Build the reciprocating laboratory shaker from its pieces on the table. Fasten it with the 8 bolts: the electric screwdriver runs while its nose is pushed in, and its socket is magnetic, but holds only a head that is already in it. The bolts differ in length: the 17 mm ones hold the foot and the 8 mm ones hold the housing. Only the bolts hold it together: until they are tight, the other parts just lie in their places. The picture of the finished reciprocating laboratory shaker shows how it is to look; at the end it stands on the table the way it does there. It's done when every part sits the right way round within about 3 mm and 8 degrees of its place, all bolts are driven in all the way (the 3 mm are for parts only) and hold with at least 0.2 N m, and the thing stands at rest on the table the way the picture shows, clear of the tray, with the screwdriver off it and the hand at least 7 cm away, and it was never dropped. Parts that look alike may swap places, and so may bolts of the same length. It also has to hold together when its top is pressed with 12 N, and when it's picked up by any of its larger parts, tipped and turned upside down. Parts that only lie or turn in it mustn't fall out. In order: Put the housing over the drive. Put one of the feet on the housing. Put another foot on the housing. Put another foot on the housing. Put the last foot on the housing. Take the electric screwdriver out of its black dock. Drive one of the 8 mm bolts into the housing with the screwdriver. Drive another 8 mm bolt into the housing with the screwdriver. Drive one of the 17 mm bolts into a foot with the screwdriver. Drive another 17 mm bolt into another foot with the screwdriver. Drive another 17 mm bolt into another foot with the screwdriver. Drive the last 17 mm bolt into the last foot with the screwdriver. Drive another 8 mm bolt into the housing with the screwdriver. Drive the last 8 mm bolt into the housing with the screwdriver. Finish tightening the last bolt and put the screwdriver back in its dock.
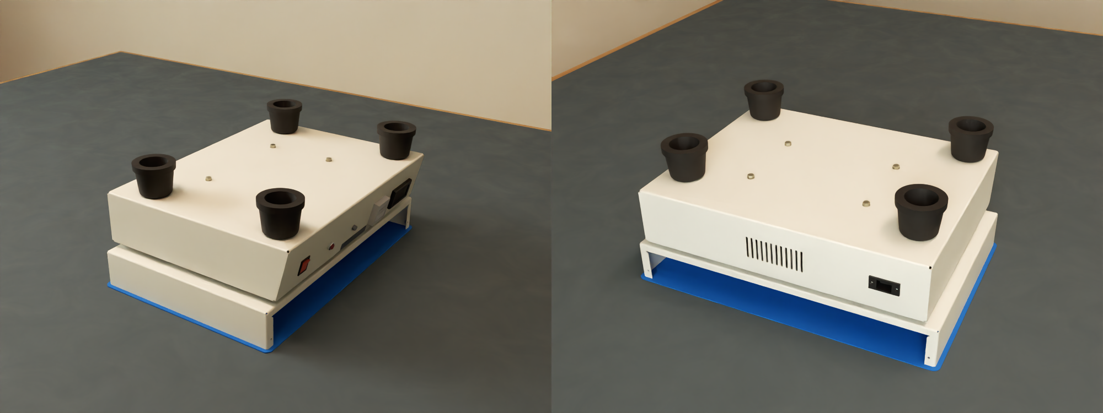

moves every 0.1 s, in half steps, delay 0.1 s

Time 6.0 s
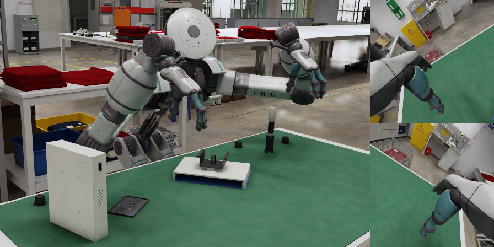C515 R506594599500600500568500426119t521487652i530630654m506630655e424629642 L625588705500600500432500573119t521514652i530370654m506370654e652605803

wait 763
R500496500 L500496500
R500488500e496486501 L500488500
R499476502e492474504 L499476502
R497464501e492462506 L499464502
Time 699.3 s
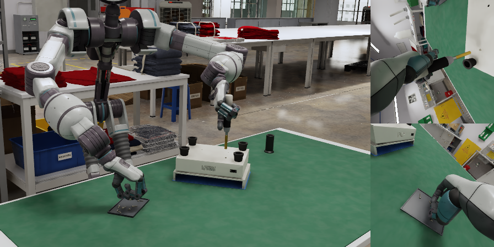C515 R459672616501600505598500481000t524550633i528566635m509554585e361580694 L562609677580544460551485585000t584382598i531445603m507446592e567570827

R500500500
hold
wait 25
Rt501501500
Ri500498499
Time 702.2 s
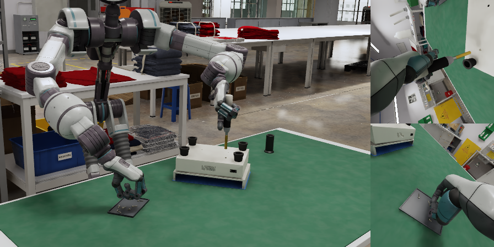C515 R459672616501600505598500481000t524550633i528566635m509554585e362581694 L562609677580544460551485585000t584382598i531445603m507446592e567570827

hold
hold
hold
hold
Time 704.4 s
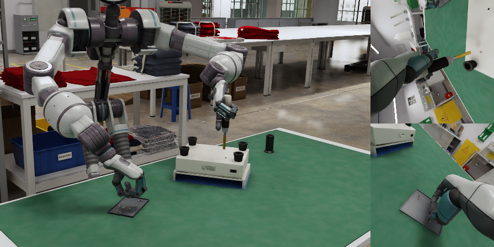C515 R459670618501600502598499481000t525550633i528566635m509554585e356577693 L558609675578546458554484583000t584382598i531445603m507446592e567569824

R512470546469498498500 L424502455508522507500e485484451
R516476554467500497500 L419498452508522507500
R514480547472500497500 L435498461508518507500
R510488539478498497500e482446492 L449502470506514506500
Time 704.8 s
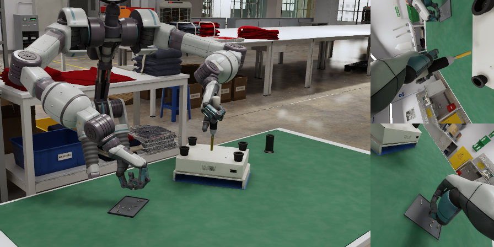C515 R462665626502598481598494481000t525550633i528566635m509554585e345565691 L543610665571550450565482574000t584382598i531445603m507446592e563567814

R509492535482498498500 L458500475505514504500
R511490535482498498500e475500504 L456498474505514504500e489482469
R511490537479498499500 L453500471507514504500
R511488537475498498500e454568523 L450498468506514506500
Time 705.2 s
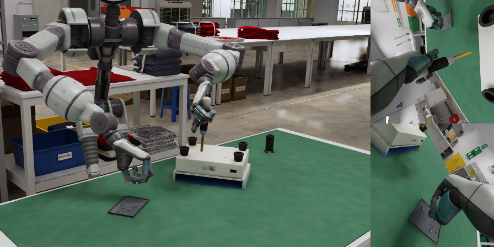C515 R464663632504594467598490484000t525550633i528566635m509554585e341564692 L534611659564553445572481567000t584382598i531445603m507446592e561564808

R511486537473500497500 L446502465506516506500
R510488546467500497500 L436502459508520507500
R516482554461500497500 L424500449511524506500
R517484561459500497500 L417498446510524508500e462472432
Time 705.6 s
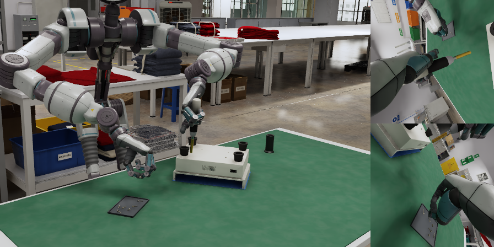C515 R467659642506584446598485487000t525550633i528566635m509554585e332580698 L519612649554559439582481554000t584382598i531445603m507446592e556561797

R517484561457498496500 L415500446510524508500
R517486561457498496500 L415498446510526508500
R519490563456498498500e497572533 L415504446510526508500
R521490562456500498500t500502499 L415500446510524508500
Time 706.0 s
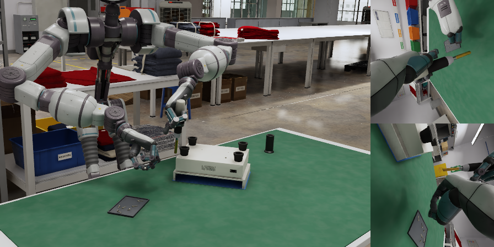C515 R470656652509568427598480493000t525550633i528565635m509554585e329594704 L504613639542564436590481540000t584382598i531445603m507446592e547558784

R522488560454500497500e511562529 L414498448510524508500e438502433
R520486560457500496500 L412498447511526506500
R518486559457498496500 L413502445509526505500
R517490554461500497500 L420504450509522505500
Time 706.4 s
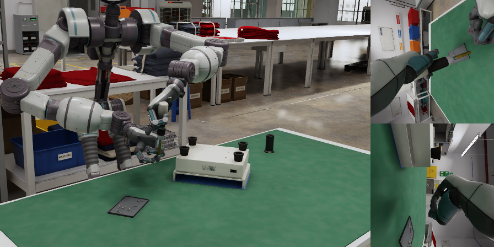C515 R474651663511544411597476500000t524550633i528565635m509554585e331605710 L486613628528570434596483522000t584382598i531445603m507446592e533561769

R514494545466500499500e520536517 L434504457507518504500e429512447
R512494534475500500500 L455500470505512504500
R507498523483500501500 L473500480503508503500
L488500492
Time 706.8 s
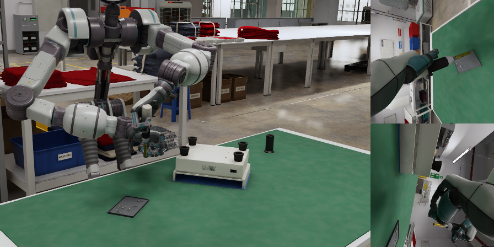C515 R477649672511524404597475505000t524550633i528565635m509554585e334611713 L473614619518573434598485510000t584382598i531445603m507446592e521563761

R503498503496500501500 L494498498502502501500
hold
L499498502
hold
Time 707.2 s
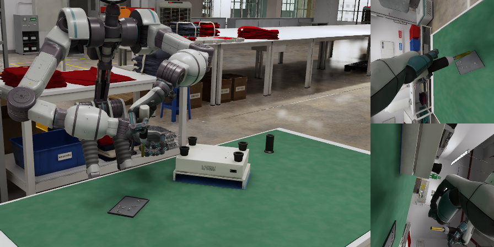C515 R477648672511522403597475506000t524550633i528565635m509554585e334611713 L472614619517573434599485509000t584382598i531445603m507446592e520563760

hold
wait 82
R498500499 L500498500503500499500
R496500494 L502498501503498499500
R492500485 L503498499504494499500
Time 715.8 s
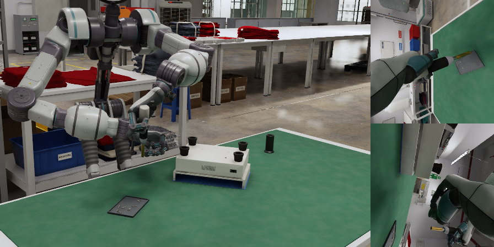C515 R477648672511522403597475506000t524550633i528565635m509554585e334611713 L473614619517573434598485509000t584382598i531445603m507446592e520563760

R488500473 L504500499504490499500
R484500461 L505500497505488497500
R477500450 L507502498505490497500
R473500442e480478491 L504500499504492499500
